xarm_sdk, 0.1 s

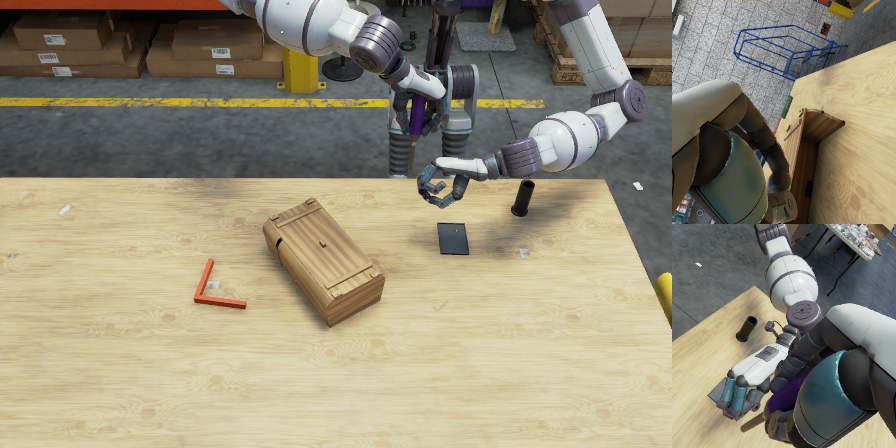R 504 -140 418, 1 -3 -100, -18 98 -4, 19, tips 22 38 154, 33 76 155, 9 78 155. L 503 -87 177, 38 -55 -74, 47 81 -36, 0, tips 24 -49 133, 28 -66 135, 9 -54 87. Base. Camera 1587 -331 1260, -68 1 -73, 1 100 1
right.set_servo_cartesian([504.2, -140.4, 418.3, -178.0, 0.1, -169.9])
right.set_gripper_position(138)
right.move_thumb(22.2, 37.5, 153.7)
right.move_index(33.2, 76.5, 154.6)
right.move_middle(8.9, 78.0, 154.6)
left.set_servo_cartesian([503.1, -87.2, 177.3, -154.3, 34.6, 164.9])
left.set_gripper_position(0)
left.move_thumb(24.1, -48.8, 132.7)
left.move_index(27.7, -65.5, 135.2)
left.move_middle(8.6, -54.3, 86.7)
base.move(0.0, 0.0, 0.0)

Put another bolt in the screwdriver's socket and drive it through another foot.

right.set_servo_cartesian([504.1, -140.1, 418.9, -178.3, 0.6, -169.9])
right.set_gripper_position(32)
right.move_thumb(23.0, 53.4, 149.4)
right.move_index(32.1, 69.7, 152.5)
right.move_middle(8.8, 69.8, 151.4)
left.set_servo_cartesian([503.9, -98.7, 194.4, -152.5, 43.3, 162.5])
left.move_thumb(24.2, -49.6, 132.1)
left.move_index(27.8, -64.6, 134.7)
left.move_middle(8.5, -54.3, 87.1)
